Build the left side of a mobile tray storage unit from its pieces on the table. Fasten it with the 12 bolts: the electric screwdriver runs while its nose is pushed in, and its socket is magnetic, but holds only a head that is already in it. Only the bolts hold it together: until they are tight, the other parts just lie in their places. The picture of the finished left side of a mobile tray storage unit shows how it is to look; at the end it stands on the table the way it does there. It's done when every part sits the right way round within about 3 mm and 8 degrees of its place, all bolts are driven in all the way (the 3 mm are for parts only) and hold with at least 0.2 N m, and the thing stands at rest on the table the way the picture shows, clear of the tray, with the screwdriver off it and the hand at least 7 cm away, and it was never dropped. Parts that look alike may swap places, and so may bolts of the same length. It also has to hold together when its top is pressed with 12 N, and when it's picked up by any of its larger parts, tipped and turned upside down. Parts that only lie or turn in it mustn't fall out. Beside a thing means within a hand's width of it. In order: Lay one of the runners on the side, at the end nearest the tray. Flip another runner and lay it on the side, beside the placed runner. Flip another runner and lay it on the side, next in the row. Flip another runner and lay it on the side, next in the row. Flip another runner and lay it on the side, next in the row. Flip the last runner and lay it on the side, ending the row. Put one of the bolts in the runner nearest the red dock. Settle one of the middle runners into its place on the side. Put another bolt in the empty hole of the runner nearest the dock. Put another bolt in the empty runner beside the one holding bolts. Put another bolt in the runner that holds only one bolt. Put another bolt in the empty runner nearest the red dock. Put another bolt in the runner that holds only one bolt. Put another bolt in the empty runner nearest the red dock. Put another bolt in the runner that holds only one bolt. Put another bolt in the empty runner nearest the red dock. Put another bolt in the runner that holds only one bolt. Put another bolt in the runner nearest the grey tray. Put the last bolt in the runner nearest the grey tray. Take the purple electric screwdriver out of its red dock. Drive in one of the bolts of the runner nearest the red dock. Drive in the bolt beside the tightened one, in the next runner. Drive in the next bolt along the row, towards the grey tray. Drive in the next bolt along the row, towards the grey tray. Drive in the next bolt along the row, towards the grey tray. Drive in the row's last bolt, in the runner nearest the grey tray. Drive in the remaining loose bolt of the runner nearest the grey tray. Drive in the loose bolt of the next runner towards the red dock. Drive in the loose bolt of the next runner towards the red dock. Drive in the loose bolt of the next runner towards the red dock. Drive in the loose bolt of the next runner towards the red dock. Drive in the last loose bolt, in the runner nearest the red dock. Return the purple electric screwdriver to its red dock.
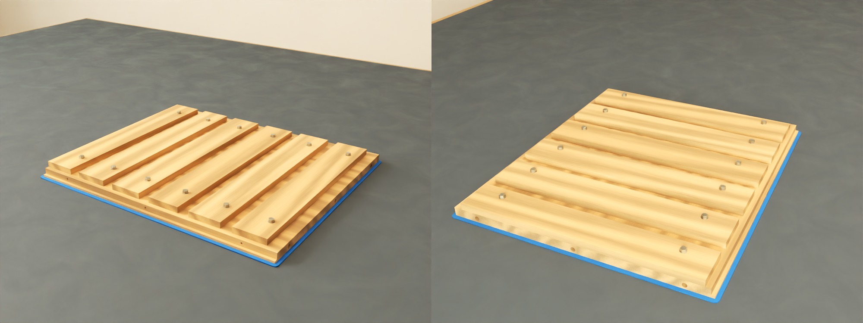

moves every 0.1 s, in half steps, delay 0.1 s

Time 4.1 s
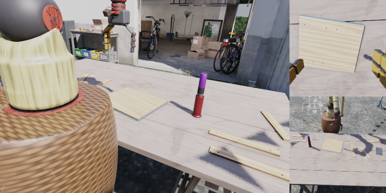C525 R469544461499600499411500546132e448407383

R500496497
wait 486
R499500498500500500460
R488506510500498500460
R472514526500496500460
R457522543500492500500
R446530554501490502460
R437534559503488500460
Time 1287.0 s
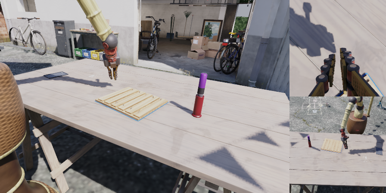C525 R448594517494584553593486534010e400450446

R407496553488488495500
R408496552488490495500
R407498548488490495500
R407496550489488493500
R408494555489488493500
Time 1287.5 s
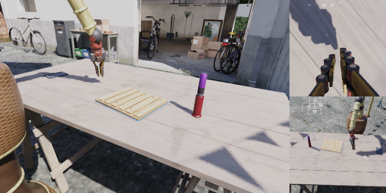C525 R424594531494590542588485545010e386444459

R410492558489488493500
R410494558489488493500
R408496555489488493500
R405496554491488492500
R404496550491490492500
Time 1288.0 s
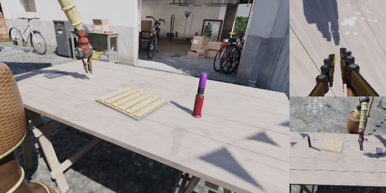C525 R399593546496595532582485556010e371441472

R406496549491490492500
R409500546489490493500
R414504550491488492500
R415504551491488492500
R411500552491490492500
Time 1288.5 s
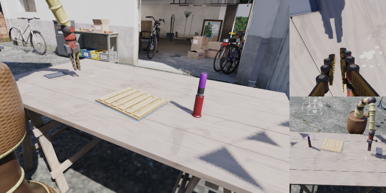C525 R374594560501597523574484565010e354443484

R410496551492490491500
R413496548492488491500
R414500547494490492500
R411508547495492494500
R418520541496494495500
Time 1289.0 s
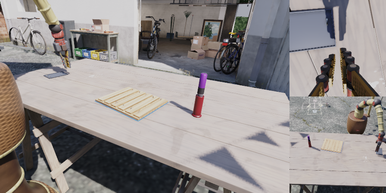C525 R353595573507599515567484573010e337450492

R431532533497496497500
R455536521
R482534510
R500524503
R503510497
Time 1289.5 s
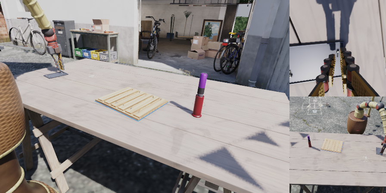C525 R336603583510599512563484576010e328461499

hold
hold
hold
hold
hold
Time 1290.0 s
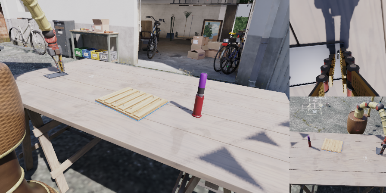C525 R336605583510599513563484576010e328462499

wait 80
R502498499
R502500499
R504504499
R504504499
R503504497
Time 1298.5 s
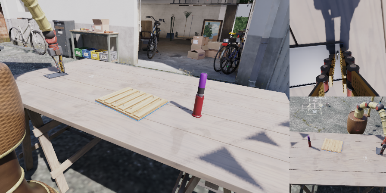C525 R336606583510599513563484576010e328463500

R502502499
R502502499
R502502499
R500502497
R500502497
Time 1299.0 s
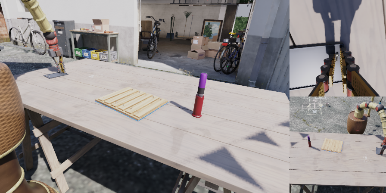C525 R336608584510599513563484576010e328464500

hold
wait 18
R500500497500500500497
hold
hold
hold
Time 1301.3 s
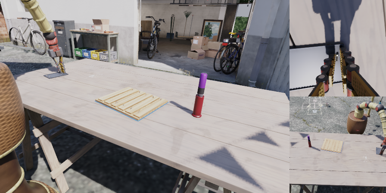C525 R336608584510599513563484576010e328465500

hold
hold
hold
R502500493495500504500
R502500490491500508500
R504500489489500509500
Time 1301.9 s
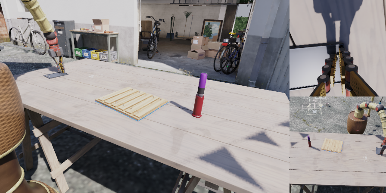C525 R337608583508599511564486576006e329465501

R504500486489500509500
R504500486488500510500
R505498488489500509504
R505498491492500506500
hold
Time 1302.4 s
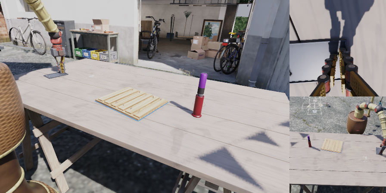C525 R338608581500600502565498576006e332468502

hold
hold
hold
hold
hold
R502492499
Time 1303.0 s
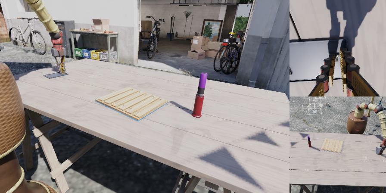C525 R338608581500600501565500576010e333468502

R500492500
R496494501499500498500
R491496502
R491496502497498497500
R494498502
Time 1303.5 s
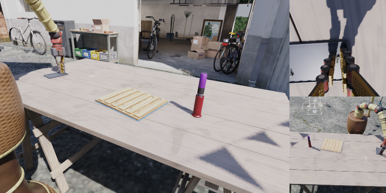C525 R336608582501600500564500576010e332469502

R495498504499500498500
R497500503
R499502498
hold
hold
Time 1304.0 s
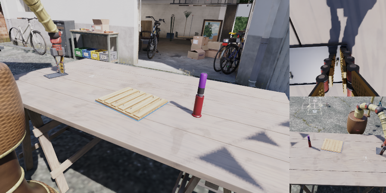C525 R335608583502600499564500577010e331471503

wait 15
R501500494500500500497
hold
hold
R502500496499500498504
hold
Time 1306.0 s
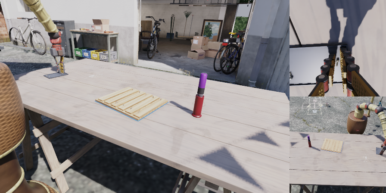C525 R335608583502600499564499577010e331471503

hold
R501500494
hold
hold
R501492494
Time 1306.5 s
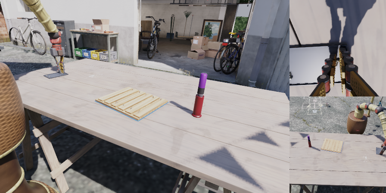C525 R336608583503600499564499577007e331471503

R503480495
R511474488504494505500
R522474479508488509500
R532482469510482515500
R536486465510476518500
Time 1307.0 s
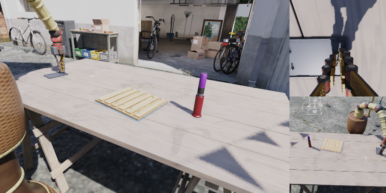C525 R339604580498600502560499580007e333466501

R538492461510476518500
R533492465510478518500
R524498473509482514500
R514508483504490507500
R507512489500496503500
